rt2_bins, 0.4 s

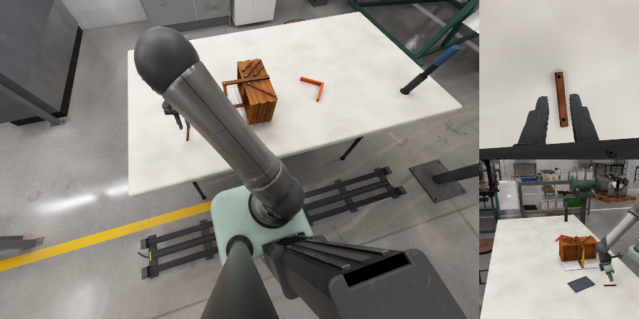R 473 254 60, -33 7 -94, 22 98 0, 23. Base. Camera -11 133 663, 39 -11 -91, -28 -96 0

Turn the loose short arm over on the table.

0 146 126 116 145 201 135 202 128 128 128
